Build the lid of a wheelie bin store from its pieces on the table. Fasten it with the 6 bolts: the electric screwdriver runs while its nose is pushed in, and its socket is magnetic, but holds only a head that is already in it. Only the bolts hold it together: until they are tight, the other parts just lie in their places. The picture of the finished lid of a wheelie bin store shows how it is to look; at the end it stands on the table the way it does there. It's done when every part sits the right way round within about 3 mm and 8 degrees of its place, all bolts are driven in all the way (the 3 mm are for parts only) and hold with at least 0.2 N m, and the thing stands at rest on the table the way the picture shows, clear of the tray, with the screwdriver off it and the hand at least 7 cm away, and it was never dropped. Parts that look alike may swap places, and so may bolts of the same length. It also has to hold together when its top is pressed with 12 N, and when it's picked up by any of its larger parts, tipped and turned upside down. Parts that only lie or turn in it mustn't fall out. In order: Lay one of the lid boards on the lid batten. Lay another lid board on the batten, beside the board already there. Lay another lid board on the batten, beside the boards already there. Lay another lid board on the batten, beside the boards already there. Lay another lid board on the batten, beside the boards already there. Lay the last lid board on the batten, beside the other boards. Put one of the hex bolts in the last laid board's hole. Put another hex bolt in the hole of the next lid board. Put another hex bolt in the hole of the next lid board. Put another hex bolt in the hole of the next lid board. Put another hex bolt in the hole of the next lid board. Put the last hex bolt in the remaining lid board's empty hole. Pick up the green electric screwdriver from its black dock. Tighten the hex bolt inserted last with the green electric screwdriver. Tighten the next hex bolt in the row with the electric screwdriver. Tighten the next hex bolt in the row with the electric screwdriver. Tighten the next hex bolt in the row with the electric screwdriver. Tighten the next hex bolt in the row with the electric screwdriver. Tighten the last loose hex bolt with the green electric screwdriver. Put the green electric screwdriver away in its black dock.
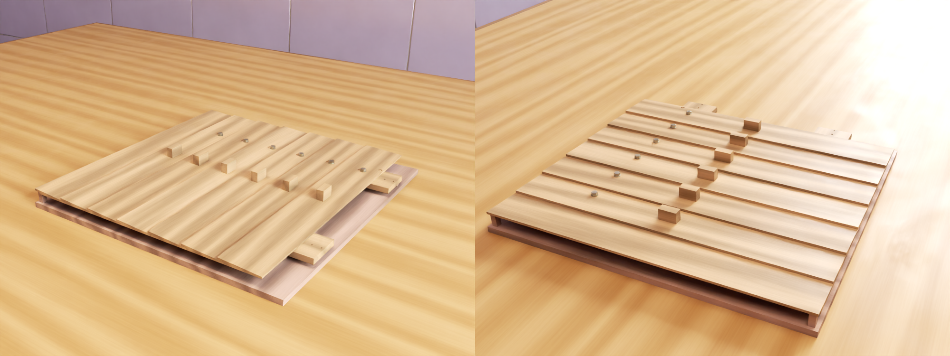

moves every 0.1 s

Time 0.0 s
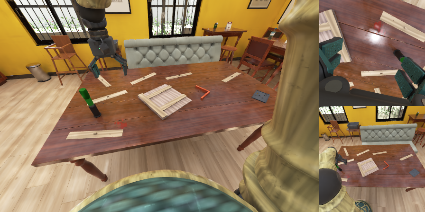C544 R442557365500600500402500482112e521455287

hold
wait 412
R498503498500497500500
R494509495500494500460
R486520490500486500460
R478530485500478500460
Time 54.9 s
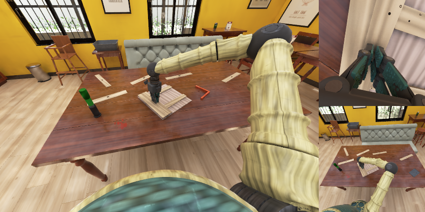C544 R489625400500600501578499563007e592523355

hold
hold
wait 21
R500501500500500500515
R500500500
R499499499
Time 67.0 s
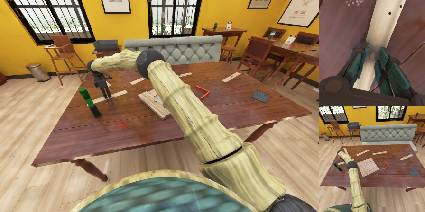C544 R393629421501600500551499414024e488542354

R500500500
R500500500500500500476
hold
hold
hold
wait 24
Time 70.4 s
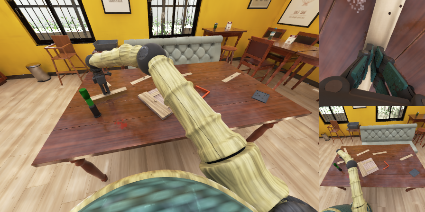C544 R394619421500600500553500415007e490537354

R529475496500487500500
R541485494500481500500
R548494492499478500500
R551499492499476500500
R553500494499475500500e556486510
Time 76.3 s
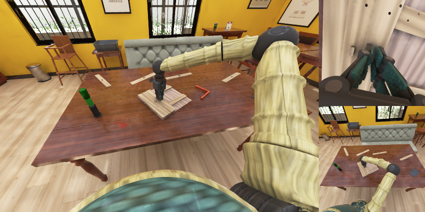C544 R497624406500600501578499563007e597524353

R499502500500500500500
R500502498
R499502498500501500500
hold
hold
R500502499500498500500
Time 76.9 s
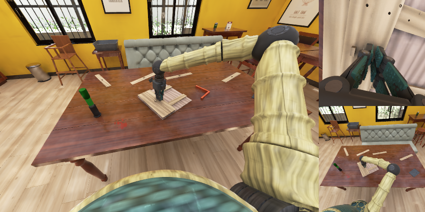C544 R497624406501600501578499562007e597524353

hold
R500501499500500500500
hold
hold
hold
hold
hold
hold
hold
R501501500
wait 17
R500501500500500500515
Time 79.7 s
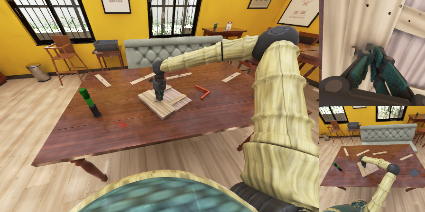C544 R497625406500600501578499563007e597524353

R501500499
R501499499
R500498500
hold
hold
hold
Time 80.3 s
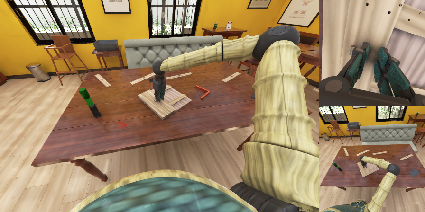C544 R498625405500600501578499563022e597524353

hold
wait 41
R499498500
R499494500
R500488499e502498498
R501475499
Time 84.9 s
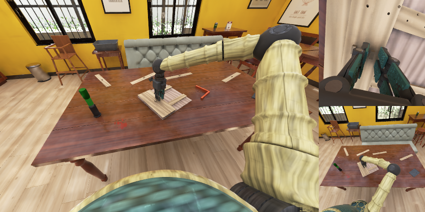C544 R497622405500600501578499563022e598523352

R501463499
R498455499e503483491
R497453500
R499453501
R501453500e501484490
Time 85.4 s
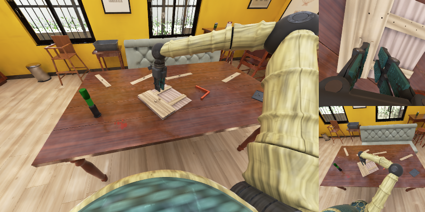C544 R497602405500600501578499563022e600515347

R501453500
R500454500
R499453500e497485491
R499453499
R500455500
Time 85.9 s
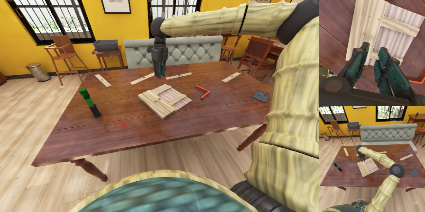C544 R498574405500600501578499563022e600506341

R500459500
R499472500
R499485500e498497499
R500494500
hold
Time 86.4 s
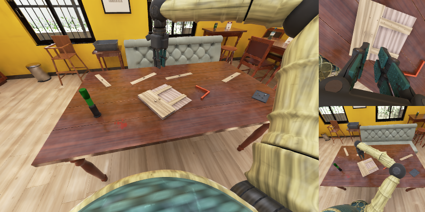C544 R498561405500600501578499563022e598502339

hold
hold
hold
B500500502
R495500500 B500500509
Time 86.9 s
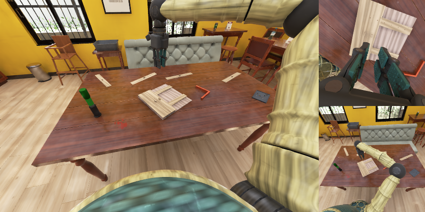C544 R497560405500600501578499563022e598502339

R485500500500498500500 B500500521
R474500499500496500500 B500500533
R467500498500495499500 B500500543
R467500497500496499500 B500500552
R469500497500496500500e477500509 B500500561
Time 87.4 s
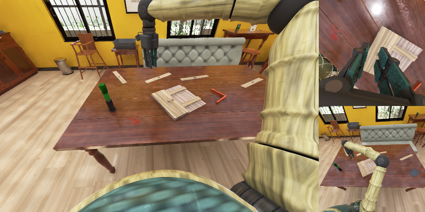C544 R483560405500600500573499568022e591500340

R472500497500496500500 B500500568
R476500497500496500500 B500500574
R480499497500497500500 B500500577
R485500497501498500500 B500500579
R491500499 B500500578
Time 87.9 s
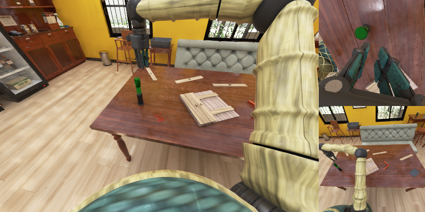C544 R473561404501600501569499572022e582500343

R496500499500499501500 B500500577
R502499500 B500500572
R508499500500501500500 B500500568
R512500501500502500500 B500500560
R517500502500503500500 B500500552
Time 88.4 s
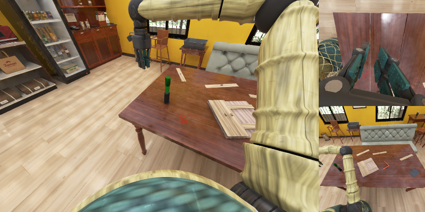C544 R476561404500600500570500571022e582500344

R523499503500503500500e520504496 B500500542
R527499502500504500500 B500500532
R530500502500505500500 B500500519
R533499502500505500500
R537499501500505500500 B506500494
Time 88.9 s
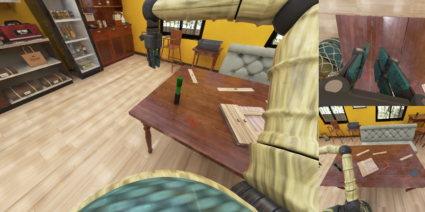C544 R492561405501600500576499565022e591501342

R539500500500506500500e532506489 B518500479
R541501502500507500500 B530499463
R543502502499507500500 B540498450
R542499498500506500500 B549497440
R534499497500505500500 B555497433
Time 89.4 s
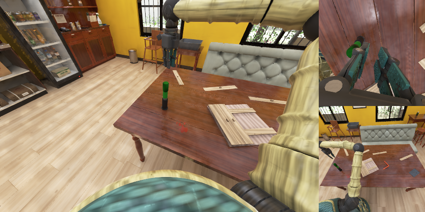C544 R512560405500600501583499556022e609503334

R525501499499504500500 B559496429
R517500498500503500500e514506495 B560496427
R511499498 B558496430
R500500499 B553497437
R489498500500499499500 B546497446
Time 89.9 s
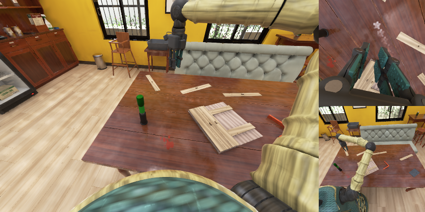C544 R519561404500600501585500553022e614505330

R479499501500497499500 B536498457
R473499501500495500500 B525499472
R464499501500494500500 B512499487
R459499501500494499500
R465498498501495499500e474497513
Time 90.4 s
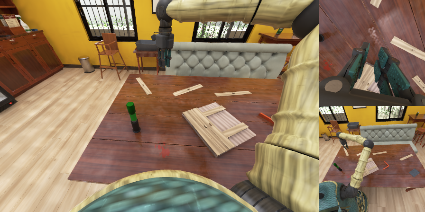C544 R502560405501600500580499561022e603502337

R478499499501497500500
R492501501
R497500500500499501500
R497499499
hold
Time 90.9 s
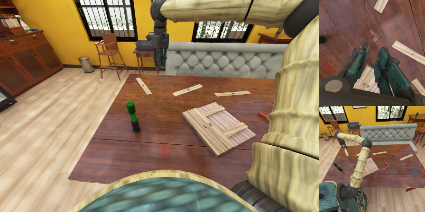C544 R498561405500600501578500563022e599502339

R498500500
hold
R499499499 B500500500
R500500500
hold
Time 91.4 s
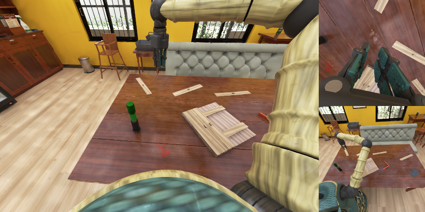C544 R498561405500600501578500563022e598502339

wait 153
R499501501
R497504504
R493509510500501500505
R486519520500503500500
R480527530500503500497
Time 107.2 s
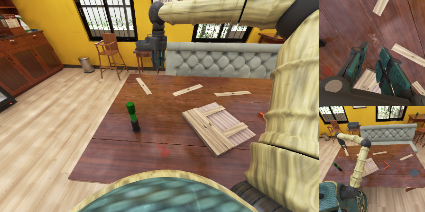C544 R495565410500600500579500561027e594503342

R476532535500503500500
R475533536500504500500e465518524
R475533535500504500500
R475534535501504500500
R476533534501504500500e466522520
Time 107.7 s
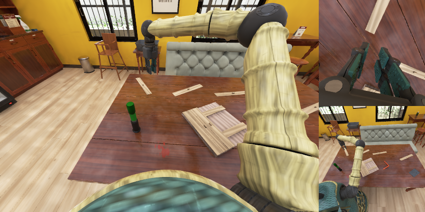C544 R482583429500600499583500556024e575513355

R476533533501504500500
R476535533501504500500
R476535534501504500500
R476534534501504500500
R476533534501504500500e460534514
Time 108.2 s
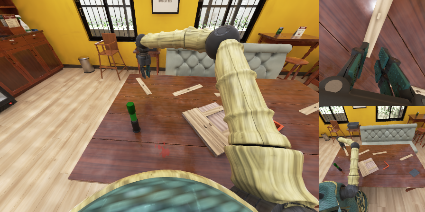C544 R470601448501600499587500549024e554527365

R476533536501504500500
R477534535501504500500
R482536527502503500500
R488535517
R495527508501501501500
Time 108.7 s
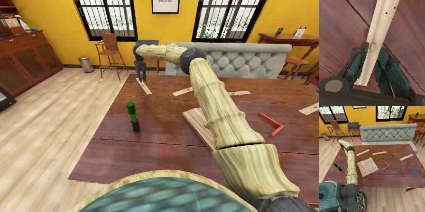C544 R460619463501600499590500544024e533546370

R498518502
R500508500
R501501500501500500500
hold
hold
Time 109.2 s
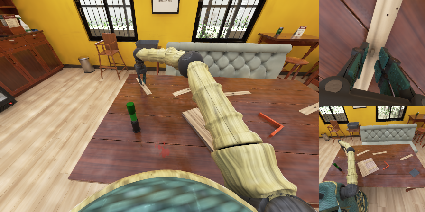C544 R459624464500600499590500544024e533548370

hold
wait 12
R499503499
R500508499
R500511500
R501512501
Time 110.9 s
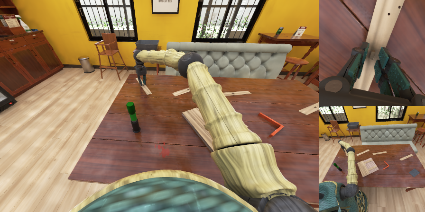C544 R459628464500600499590500544024e533550370

R500508500
hold
R500500500
R500500500500500500476
hold
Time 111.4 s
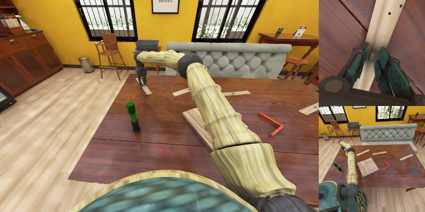C544 R460629464500600499590500544024e533551371

hold
hold
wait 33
R500499500
R500493500e502499500
R500485499
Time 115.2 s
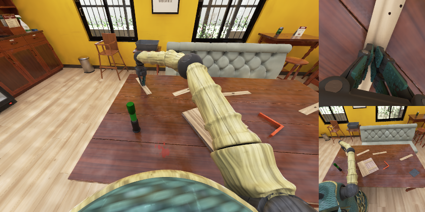C544 R459628464500600499590500544007e533551371

R502474498
R505467495
R515469487
R526478478e544472496
R535489470500501500500
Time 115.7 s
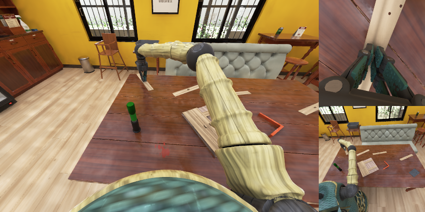C544 R464616460500600500590499544007e544539369

R540497464
R540499461e559479489
R540498461
R540499463498501500500
R540500464
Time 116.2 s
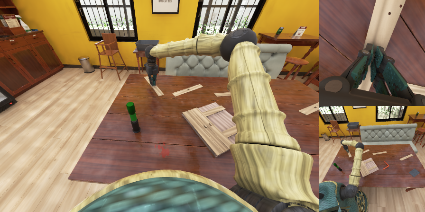C544 R486614438500600501590499543007e574526362

R540501463e550491482
R540501462
R540502463
R540501463499501500500e547495478
R542500464
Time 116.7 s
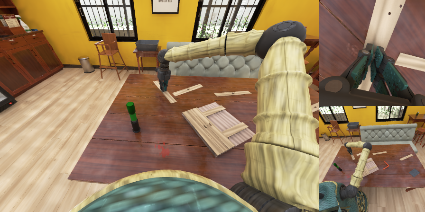C544 R505614420500600501591500542007e601521350

R544500465
R543500464e546501473
R541500464499501499500
R541500464
R542500463e545510466
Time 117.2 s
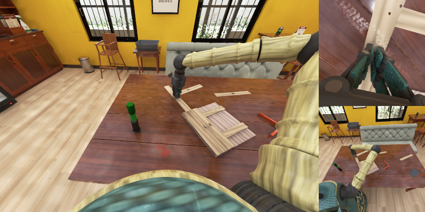C544 R530615399500600501591500541007e625522334

R541500463
R541500463
R540499464499501499500
R541500463e543524461
R541500464
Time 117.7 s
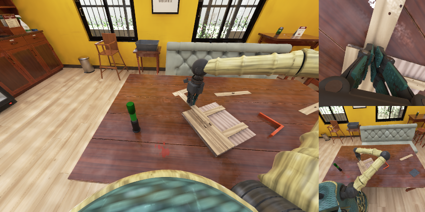C544 R551614379500600501592500540007e649531313

R541501464
R539500464499501499500
R538500464
R536500466
R535500467
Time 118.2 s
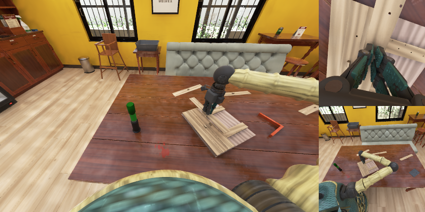C544 R572614359500600501592500539007e669555287

R530505471
R523514477
R514518487499501499500
R506516495
R502510499
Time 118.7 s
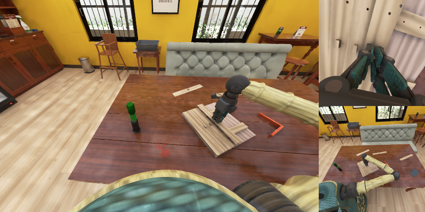C544 R582621349500600500592500539007e674578274

R500504500
hold
hold
hold
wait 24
R499502500
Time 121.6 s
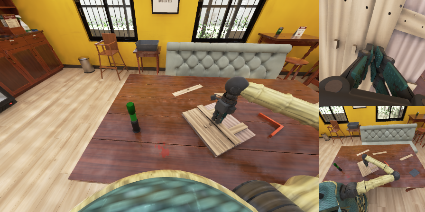C544 R582622349500600500592500539007e674578273

R499505500
R500506499
R500505499
R500504500
R500503500
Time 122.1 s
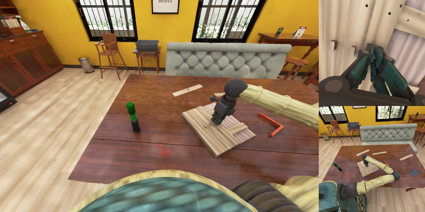C544 R582625349500600500592500539007e674579273

R500502500
R499501500500499500500
hold
R499502500
R500502499
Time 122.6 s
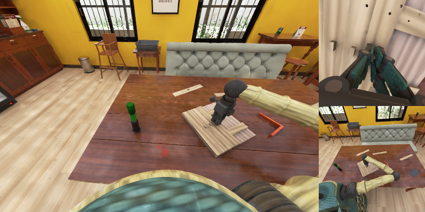C544 R582625349500600500592500539007e675579273

R500501498500501500500
R499501499
hold
R498502499499499500500
R499502499499498500500
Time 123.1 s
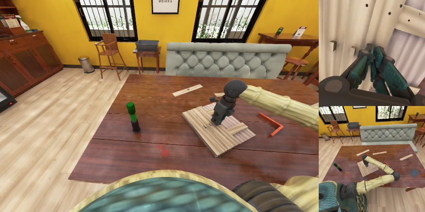C544 R582625349500600500592500539007e675579273

R499502499500499500500
R500502500500501500500
hold
hold
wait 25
R499501499500500500515
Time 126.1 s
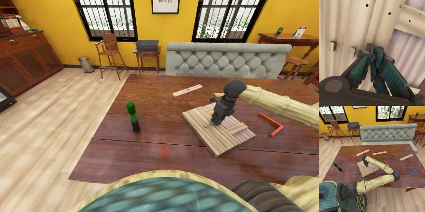C544 R582626349500600500592500539007e675579273

hold
R499500500
hold
hold
hold
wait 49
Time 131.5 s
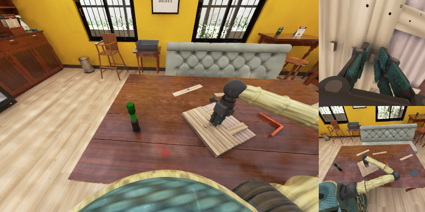C544 R582626349500600500592500539022e674579273

R500498500
R500493500
R500486500
R499475503500501500500
R497469508500504500500
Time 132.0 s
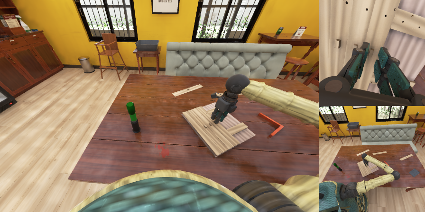C544 R582618350500600500593500538022e674577274

R493475521500510500500
R490485535500516500505
R488495546499520500500e483447535
R488501552500523500500
R489503553501524500496
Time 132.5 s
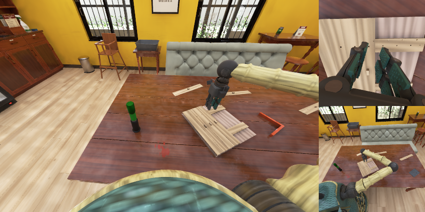C544 R577612372500600499600500504027e667551290

R489502552501524500500
R488502552501524500500e472467538
R487502552501524500500
R487502552501524500500
R489501552501524500500e468480535
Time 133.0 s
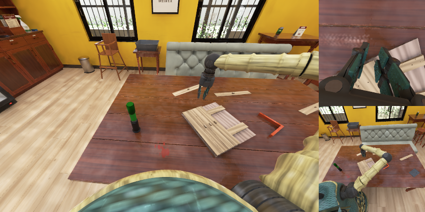C544 R572613397500600498594499465024e651533311

R489502553501524500500
R489504553502524500500
R488504551502524500500e466491533
R488503550501524500500
R488503551501524500500e463497533
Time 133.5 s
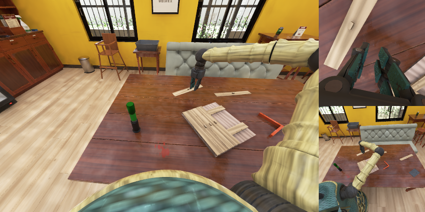C544 R566615425500600499569499428024e632526330

R488504550501523500500
R490513540501519500500
R493521528501513499500
R497522515502507499500e489511512
R500517506502503500500
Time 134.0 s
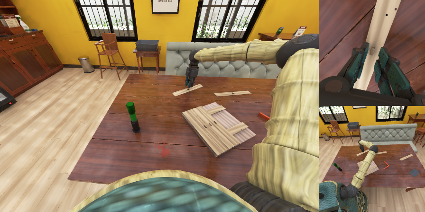C544 R562623444500600499545499411024e617528344

R502510500
hold
R499500499
hold
hold
hold
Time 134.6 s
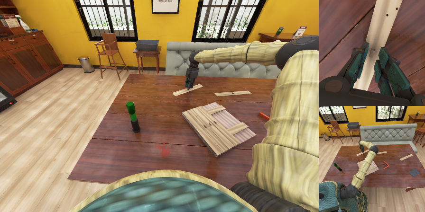C544 R562624444500600500545500411024e617529344

hold
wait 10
R499503499
R499507499
R499510499
R500511499
